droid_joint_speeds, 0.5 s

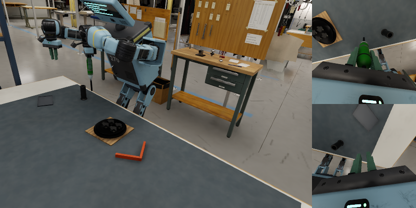R joints 117 59 -74 114 98 -106 27, 444 -296 1048, -1 0 -100, 48 -88 0, 16. L joints 125 17 -80 109 104 -99 64, 390 21 1062, 0 1 -100, -50 -87 -1, 33. Torso joints 422. Base. Camera 1126 1044 1466, -74 -49 -47, -59 80 10

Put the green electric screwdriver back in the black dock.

[-0.01, 0.00, 0.00, 0.00, 0.00, 0.01, 0.00, 0.86, 0.08, -0.62, -0.01, -0.46, 0.01, 0.03, 0.13, 1.00, 0.002, 0.000, 0.000, 0.000]
